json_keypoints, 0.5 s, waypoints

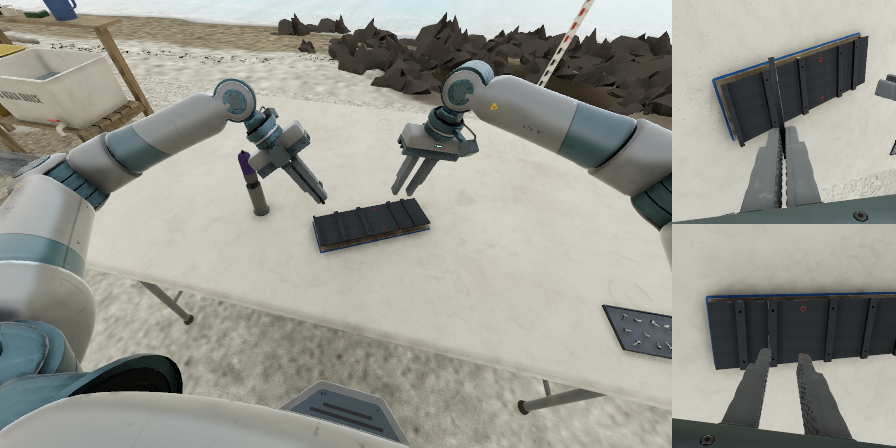R 639 -26 885, -1 23 -97, -34 91 22, 29. L 553 165 898, 0 -59 -81, 41 -74 53, 5. Base. Head 14 50. Camera 131 20 1328, 62 16 -77, 24 -97 0
{"right": {"points": [639.7, -54.3, 1001.8, 647.3, -48.6, 879.7, 630.6, -4.1, 890.4]}, "left": {"points": [553.1, 235.9, 995.6, 557.9, 156.2, 905.1, 547.5, 174.8, 891.7]}, "base": [0.0, 0.0, 0.000], "head": [0.245, 0.873]}

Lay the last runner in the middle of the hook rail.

{"right": {"points": [647.1, -94.7, 1017.9, 646.3, -33.3, 911.6, 644.2, 5.6, 947.1]}, "left": {"points": [603.8, 145.3, 980.7, 605.1, 56.0, 900.1, 603.3, 70.6, 886.4]}, "head": [0.242, 0.874]}
